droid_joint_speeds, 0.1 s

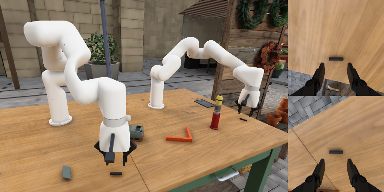R joints 12 30 10 104 -7 47 50, 586 -121 71, 0 0 -100, -40 -91 0, 54. L joints -83 47 47 94 -39 57 -94, 473 760 62, 0 0 -100, -94 -33 0, 54. Camera 1054 -230 480, -86 39 -33, 41 91 3

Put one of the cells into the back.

[0.00, 0.00, 0.00, 0.00, 0.00, 0.00, 0.00, 0.40, 0.07, 0.16, -0.14, -0.03, -0.10, -0.13, -0.03, 0.39]
